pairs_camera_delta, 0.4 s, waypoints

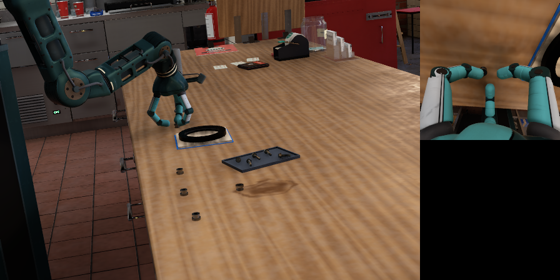R -97 -41 1781, 11 96 27, -25 29 -93, 28, tips 0 -22 136, 20 11 136, -19 11 136. Base. Camera 1194, -11 -96 -27

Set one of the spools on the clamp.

position x=+4 y=-9 z=+14 rotation rx=-0.1 ry=+0.0 rz=+0.1 grip=-1 thumb thumb_x=+0 thumb_y=+0 thumb_z=+0 index index_x=+1 index_y=+0 index_z=+0 middle middle_x=+0 middle_y=+1 middle_z=+0 | base forward=+0 left=+0 turn_left=+0.0
